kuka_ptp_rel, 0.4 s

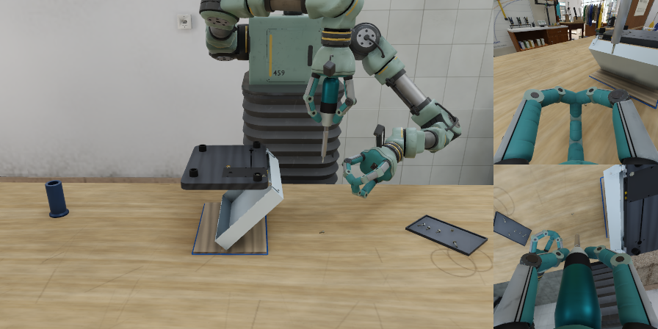R joints 111 0 -100 71 -103 109 -12, 516 55 274, 0 -3 -100, -70 -71 2, 22, tips 0 -19 146, 20 12 147, -13 9 146. L joints 19 44 -38 117 -144 24 -63, 531 118 114, 70 -68 -19, -54 -69 48, 0, tips 0 6 133, 6 -3 132, -6 -4 132. Torso joints 323. Base. Camera 1416 -90 515, -93 -4 -37, -4 100 -1

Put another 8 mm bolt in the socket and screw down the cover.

R: PTP_REL {A1 1.69, A2 8.37, A3 1.82, A4 12.07, A5 0.33, A6 0.24, A7 9.66}
R: GRIP(7.7)
L: PTP_REL {A1 8.70, A2 6.98, A3 -3.65, A4 1.29, A5 2.66, A6 17.53, A7 0.08}
L: SET_thumb({thumb_x 0.0, thumb_y 2.8, thumb_z 1.2})
L: SET_index({index_x 3.0, index_y -1.0, index_z 2.2})
L: SET_middle({middle_x -3.0, middle_y -2.0, middle_z 1.2})
